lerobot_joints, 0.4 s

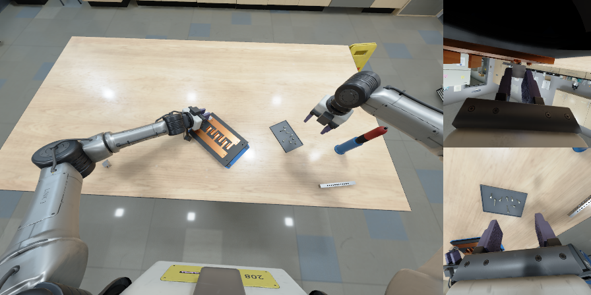R joints 89 58 -96 101 88 -83 84, 520 -339 159, 0 0 -100, -66 -75 0, 62. L joints 61 40 -88 96 26 -24 -133, 608 104 52, 65 -56 -52, 66 76 0, 21. Torso joints 280. Base. Camera 216 3 643, 36 2 -93, 5 -100 0
{"right_j1.pos": 88.8, "right_j2.pos": 58.5, "right_j3.pos": -95.7, "right_j4.pos": 101.3, "right_j5.pos": 88.1, "right_j6.pos": -83.3, "right_j7.pos": 84.1, "right_grip.pos": 66, "left_j1.pos": 61.3, "left_j2.pos": 40.3, "left_j3.pos": -88.1, "left_j4.pos": 96.3, "left_j5.pos": 25.5, "left_j6.pos": -23.8, "left_j7.pos": -132.7, "left_grip.pos": 23, "t1.pos": 279.8, "forward.pos": 0.0, "left.pos": 0.0, "turn_left.pos": 0.0}

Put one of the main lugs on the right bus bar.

{"right_j1.pos": 88.8, "right_j2.pos": 58.5, "right_j3.pos": -95.7, "right_j4.pos": 101.3, "right_j5.pos": 88.1, "right_j6.pos": -83.3, "right_j7.pos": 84.1, "right_grip.pos": 66, "left_j1.pos": 60.9, "left_j2.pos": 40.2, "left_j3.pos": -87.9, "left_j4.pos": 96.3, "left_j5.pos": 25.1, "left_j6.pos": -23.9, "left_j7.pos": -132.6, "left_grip.pos": 0, "t1.pos": 279.8, "forward.pos": 0.0, "left.pos": 0.0, "turn_left.pos": 0.0}
